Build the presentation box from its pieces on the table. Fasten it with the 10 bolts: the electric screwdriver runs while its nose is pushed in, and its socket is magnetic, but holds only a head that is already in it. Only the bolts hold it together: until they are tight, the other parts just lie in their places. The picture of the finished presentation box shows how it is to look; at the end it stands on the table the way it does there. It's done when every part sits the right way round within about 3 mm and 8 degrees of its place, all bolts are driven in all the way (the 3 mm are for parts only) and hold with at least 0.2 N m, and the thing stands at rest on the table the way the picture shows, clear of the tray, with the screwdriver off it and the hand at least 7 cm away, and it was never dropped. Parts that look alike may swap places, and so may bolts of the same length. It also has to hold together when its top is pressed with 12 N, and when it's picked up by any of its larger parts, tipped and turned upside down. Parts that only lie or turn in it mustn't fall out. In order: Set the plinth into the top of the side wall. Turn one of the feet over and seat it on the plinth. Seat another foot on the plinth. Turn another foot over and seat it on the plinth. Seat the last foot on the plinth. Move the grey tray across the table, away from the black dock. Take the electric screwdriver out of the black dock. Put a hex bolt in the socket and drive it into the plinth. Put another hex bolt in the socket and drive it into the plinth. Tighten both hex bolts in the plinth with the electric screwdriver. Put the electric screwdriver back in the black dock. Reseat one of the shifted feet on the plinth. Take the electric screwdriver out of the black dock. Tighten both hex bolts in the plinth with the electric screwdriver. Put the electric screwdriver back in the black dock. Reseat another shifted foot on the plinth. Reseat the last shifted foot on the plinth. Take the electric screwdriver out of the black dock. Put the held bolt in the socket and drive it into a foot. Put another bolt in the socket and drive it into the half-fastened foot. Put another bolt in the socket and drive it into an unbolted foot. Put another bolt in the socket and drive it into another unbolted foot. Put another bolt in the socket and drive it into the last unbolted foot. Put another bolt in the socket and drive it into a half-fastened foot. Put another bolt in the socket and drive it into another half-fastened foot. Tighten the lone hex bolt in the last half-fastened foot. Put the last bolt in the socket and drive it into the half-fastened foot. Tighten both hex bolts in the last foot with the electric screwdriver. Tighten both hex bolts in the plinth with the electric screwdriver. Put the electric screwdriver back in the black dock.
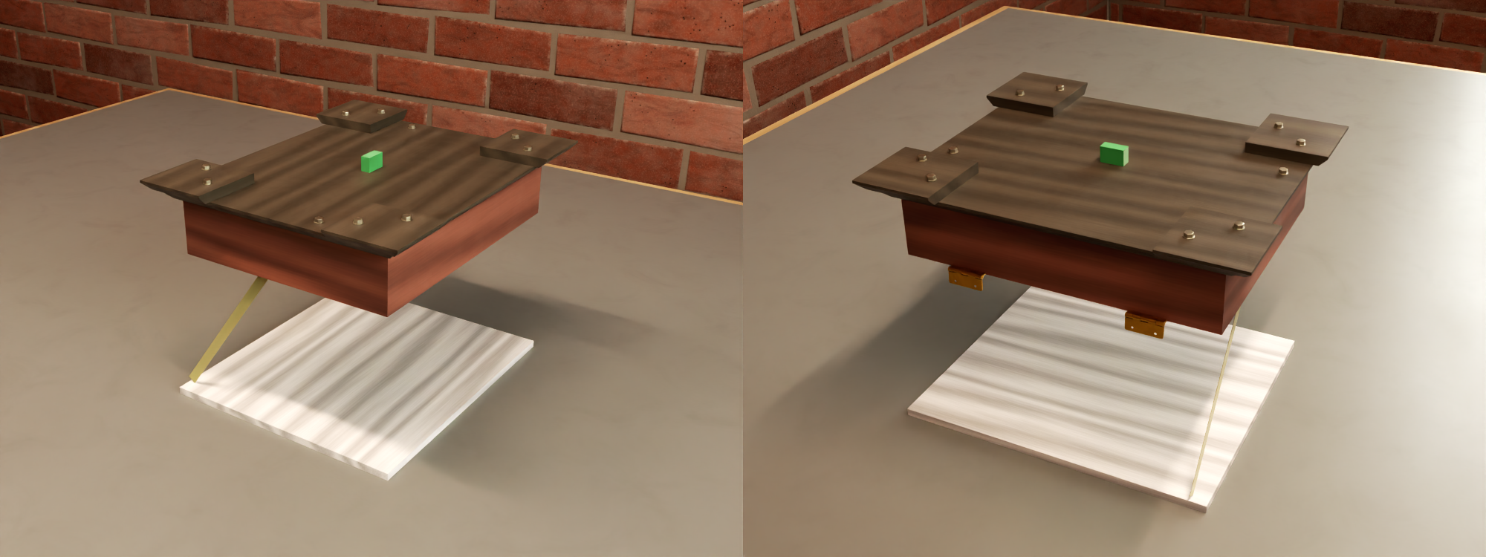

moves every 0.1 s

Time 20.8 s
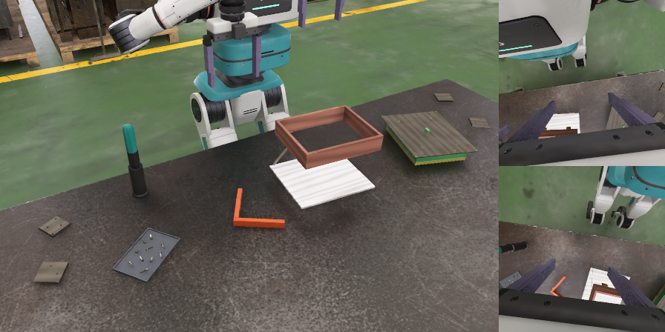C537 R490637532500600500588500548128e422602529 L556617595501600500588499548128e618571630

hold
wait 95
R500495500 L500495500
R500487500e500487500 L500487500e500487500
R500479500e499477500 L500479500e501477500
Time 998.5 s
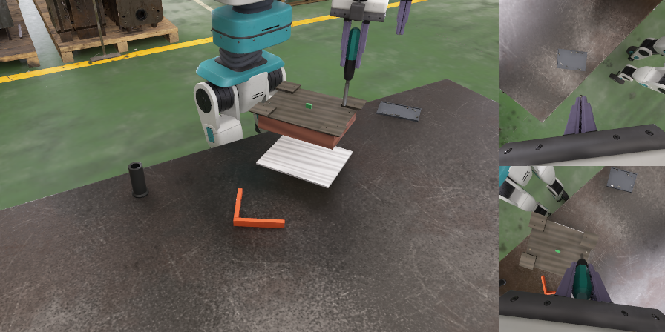C537 R568621519499600501593501464027e496567535 L635640637500600501401500515002e621593707

R508512496499508499500
R503508499
R501503500
hold
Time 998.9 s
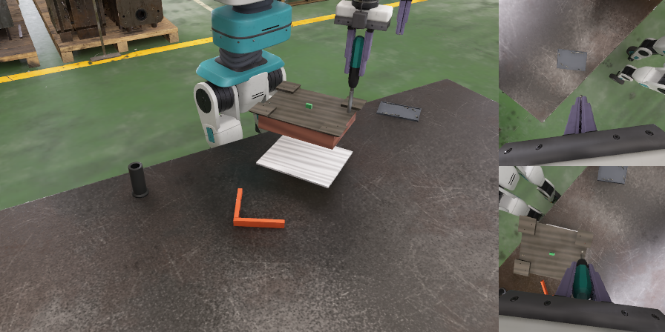C537 R570625518500600500591500458027e497569535 L635640637500600501401500515002e621593707

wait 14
R500499501
R500500501
hold
R499501500
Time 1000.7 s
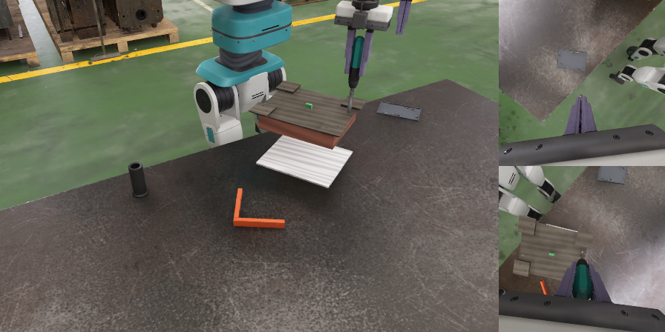C537 R570626519500600500591500458027e497569535 L635640637500600501401500515002e621593707

R499501500
hold
hold
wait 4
R500500500
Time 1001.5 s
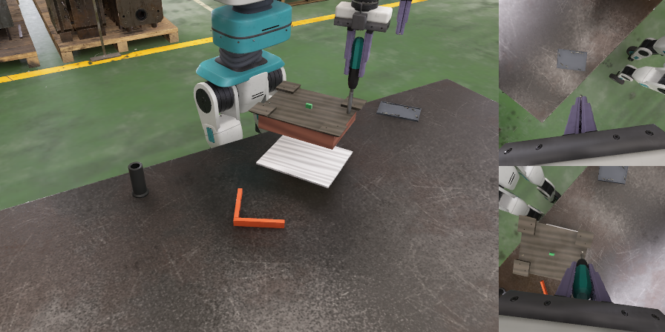C537 R570626519500600500591500458027e497569535 L635640637500600501401500515002e621593707

R500501500
R500501500
hold
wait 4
R500498501
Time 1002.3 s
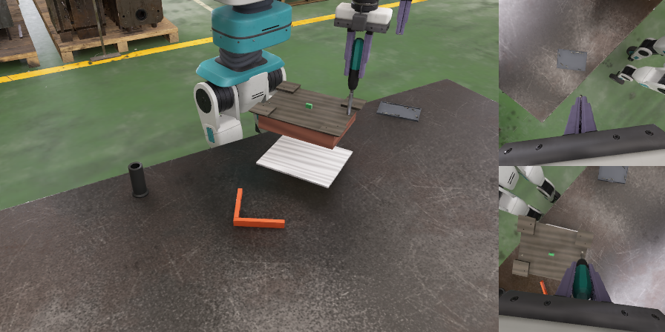C537 R570627518500600500591500458027e497570535 L635640637500600501401500515002e621593707

R500497501
R500496500
R501496501
R502496503
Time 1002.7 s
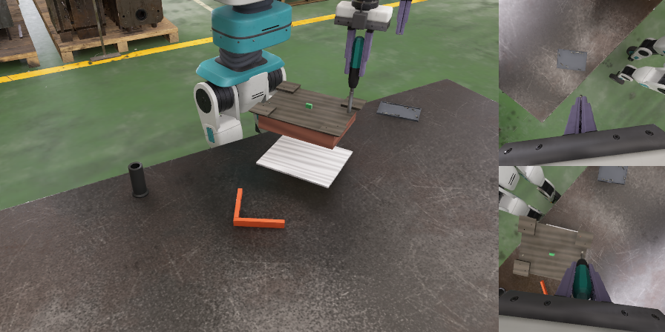C537 R570626519500600500591500458027e497569535 L635640637500600501401500515002e621593707

R502497504
R502499505
R502500505
R502499504
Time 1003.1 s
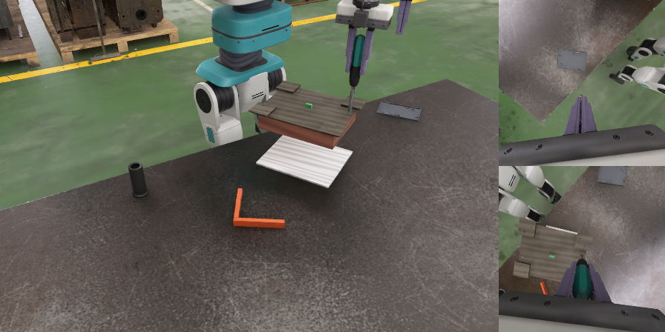C537 R571625521500600500591500458027e498569536 L635640637500600501401500515002e621593707

R501499502
R500499501
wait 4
R500500500
R499502499
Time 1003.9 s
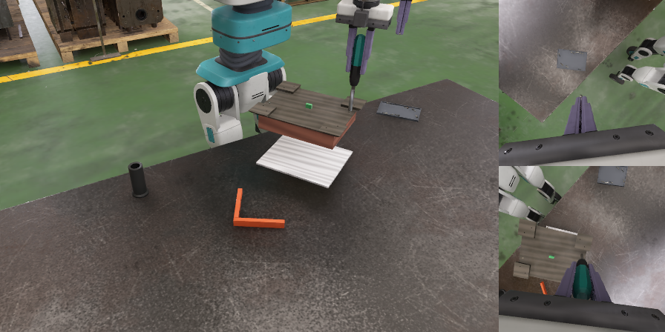C537 R571625521500600500591500458027e498569536 L635640637500600501401500515002e621593707

R499502499500493500500
R500501500500482500500
R501501501500475500500
R501502501500473501500
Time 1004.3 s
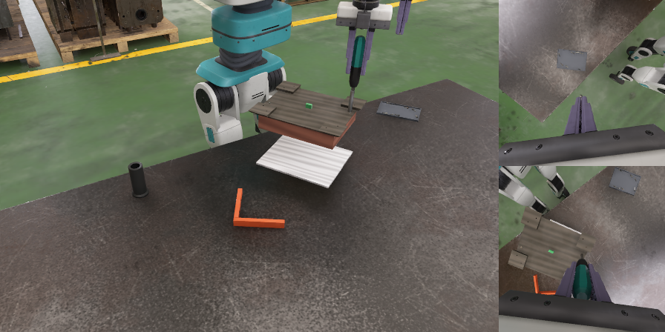C537 R571626521500600500598500480027e498570536 L635640637500600501401500515002e621593707

R500501500500473501500
R499499500500473500500
R499499499500473500500
R500499499500473500500
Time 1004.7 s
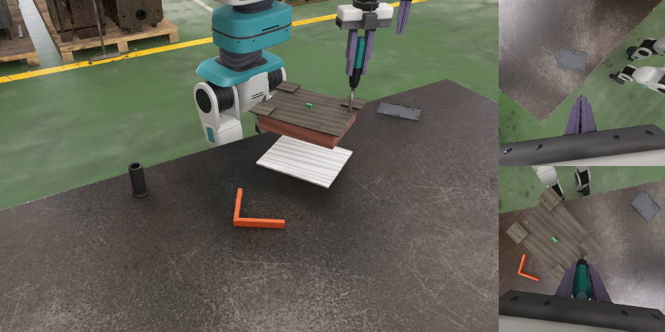C537 R572627521500600500598500522027e498570535 L635640637500600501401500515002e621593707

R500500500500473501500
R500500500499473501500
R500500501499473500500
R500500501500473500500
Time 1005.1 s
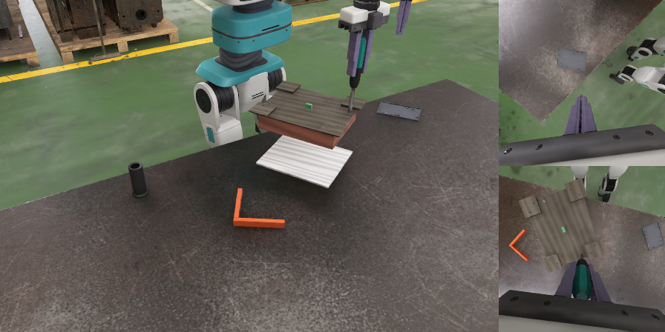C537 R572627521500600500580500560027e498571535 L635640637500600501401500515002e621593707

R500500501500475501500
R500501501500479501500
R500501500500486501500
hold
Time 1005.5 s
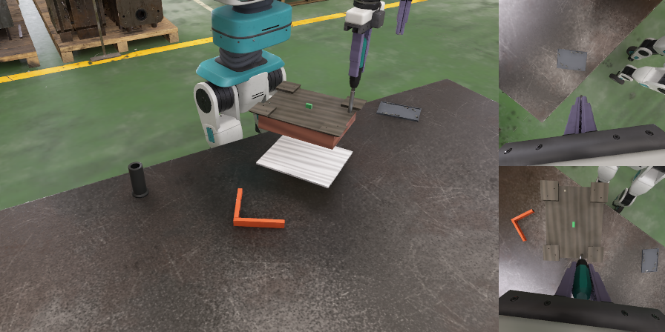C537 R572627522500600500558500582027e499571536 L635640637500600501401500515002e621593707

hold
hold
hold
R499501500500500500500
hold
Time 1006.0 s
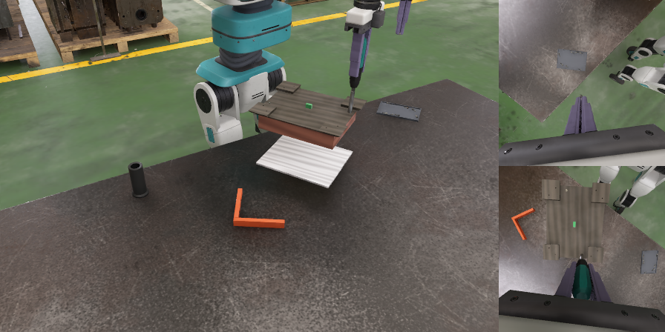C537 R572627522500600500557500582027e499571536 L635640637500600501401500515002e621593707

R499500500
hold
R500500501
hold
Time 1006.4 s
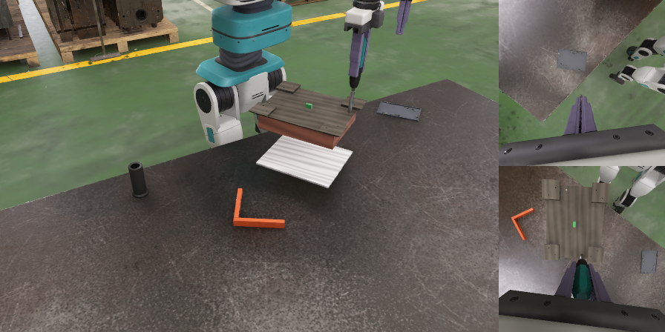C537 R572627522500600500557500582027e498571535 L635640637500600501401500515002e621593707

hold
hold
hold
R499501500
hold
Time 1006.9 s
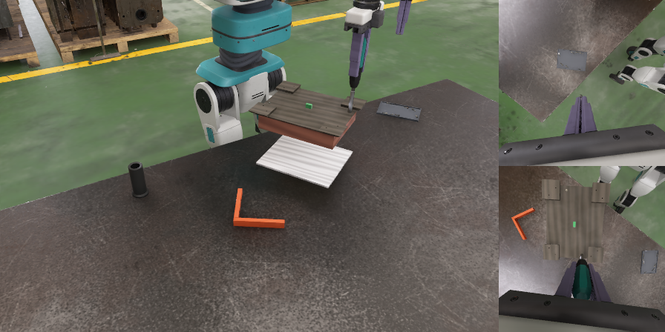C537 R572627522500600499557500582027e499571535 L635640637500600501401500515002e621593707

hold
hold
hold
hold
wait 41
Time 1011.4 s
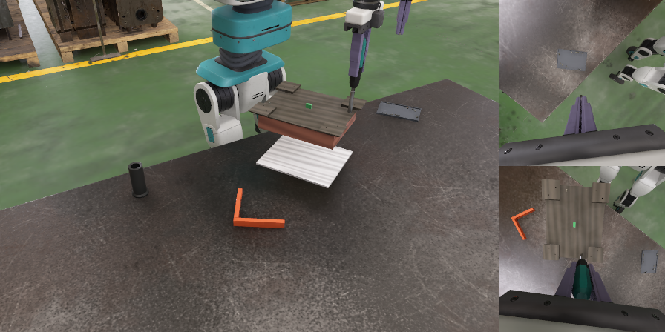C537 R572627522500600500557500582027e498571535 L635640637500600501401500515002e621593707

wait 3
R500500500
R500499500
R499497500
R499494500
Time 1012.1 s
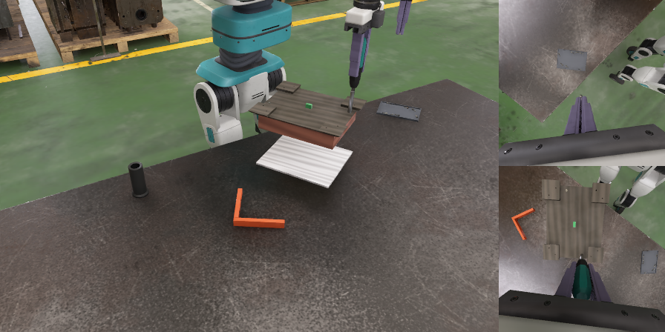C537 R572627522500600500557500582027e499571535 L635640637500600501401500515002e621593707

R500488500
R500484501
R499484501499506500500
R496485501500513500500
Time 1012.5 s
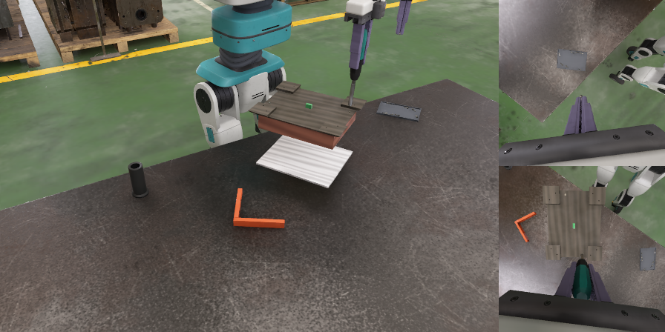C537 R571620522500600499563501578027e499569537 L635640637500600501401500515002e621593707

R491489502500523500500
R487493503500534500500e485492494
R484497504500542500500
R482499505500547500500
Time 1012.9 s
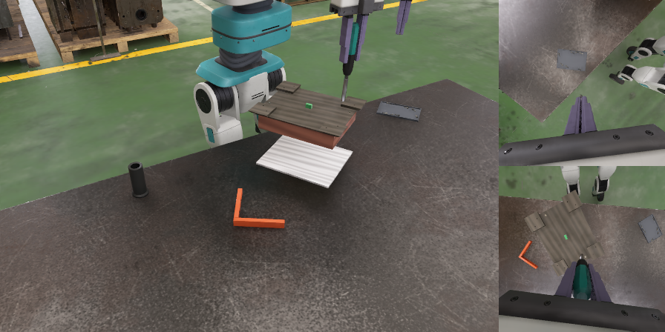C537 R566618523500600499594501534027e493566534 L635640637500600501401500515002e621593707

R481500505501549500500
R481499505501550500500
R482499505500550500500
R482499505500550500500
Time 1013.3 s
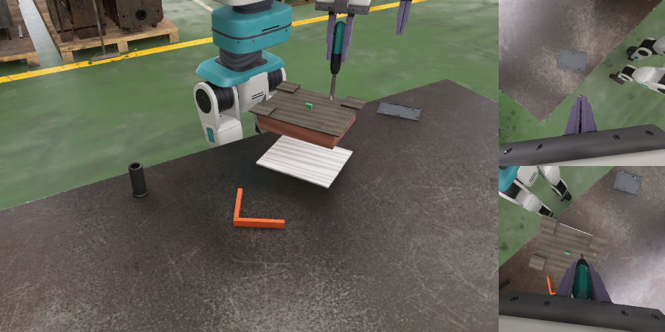C537 R557618525500600499592500460027e484565530 L635640637500600501401500515002e621593707

R482498506501550500500
R482497507501550500500e481492497
R481498507500550500500
R481499506500550500500
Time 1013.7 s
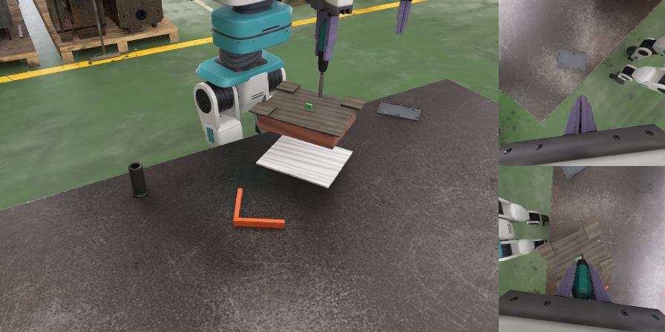C537 R549618528500600500538500408027e475562528 L635640637500600501401500515002e621593707

R481500505501550500500
R481500505501550501500
R481500505500550501500e482492500
R482500505500550500500
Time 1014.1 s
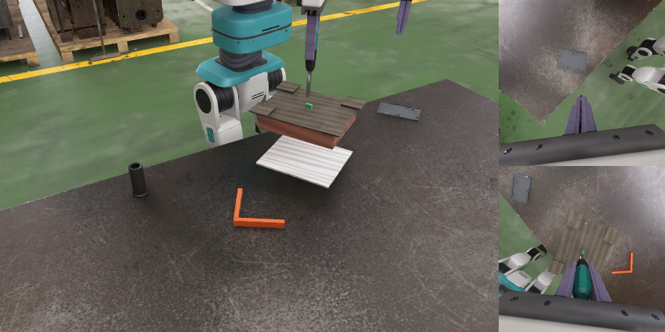C537 R540618530500600500463500407027e467560528 L635640637500600501401500515002e621593707

R482500505500550500500
R482500504500550501500
R482499505500549500500e482492502
R482499506500549500500
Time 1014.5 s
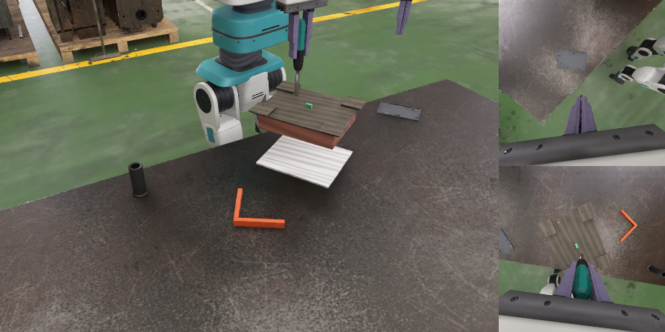C537 R532619532501600500409500458027e458557528 L635640637500600501401500515002e621593707

R481499506500550500500
R481499506501550500500
R481498506501550500500e481493505
R482498506500550501500
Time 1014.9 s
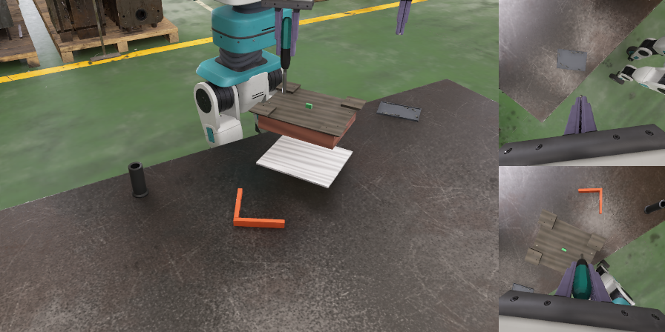C537 R524618535501600500406501533027e450555529 L635640637500600501401500515002e621593707

R483501505500547501500
R484504504500542501500
R488509502500533500500
R492512502500522500500
